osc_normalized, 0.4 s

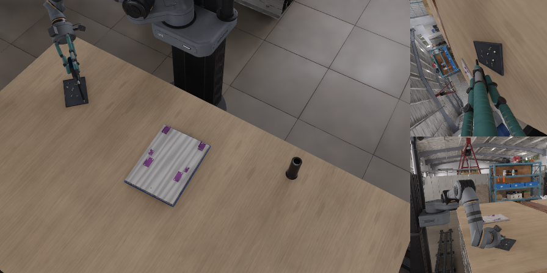R 444 -285 74, 56 73 -39, 12 -54 -83, 30. Base. Camera 1207 813 1475, -46 -27 -84, -52 85 2

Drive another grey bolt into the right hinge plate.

[0.050, 0.323, 0.204, -0.084, 0.207, 0.082, 0.85, 0.000, 0.000, 0.000]
